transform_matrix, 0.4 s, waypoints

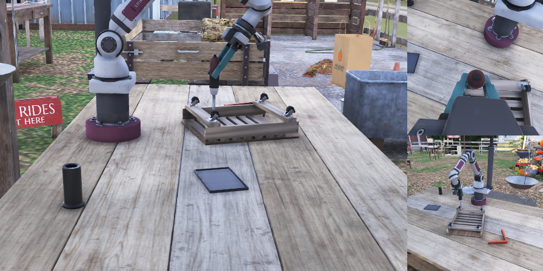R 310 -36 210, -55 -16 -82, -28 96 1, 29. Camera 271 -1607 475, 1 96 -28, 100 0 2
matrix: -0.785 -0.277 -0.554 0.310 -0.230 0.961 -0.155 -0.036 0.575 0.005 -0.818 0.210; gripper: 0.029

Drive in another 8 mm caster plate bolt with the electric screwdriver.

matrix: -0.787 -0.277 -0.552 0.310 -0.225 0.961 -0.162 -0.036 0.575 -0.003 -0.818 0.205; gripper: 0.000
